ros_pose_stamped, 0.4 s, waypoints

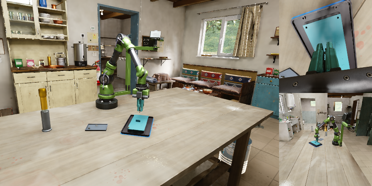R 371 37 84, 4 -5 -100, 81 59 0, 8. Camera 1120 -569 438, -76 60 -25, 61 79 3
pose: {position: {x: 0.3714, y: 0.0365, z: 0.0836}, orientation: {x: 0.453, y: 0.891, z: -0.014, w: 0.029}}
gripper: {position: 0.0083}

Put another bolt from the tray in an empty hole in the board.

pose: {position: {x: 0.3692, y: 0.1028, z: 0.0694}, orientation: {x: 0.405, y: 0.903, z: -0.058, w: 0.132}}
gripper: {position: 0.0003}
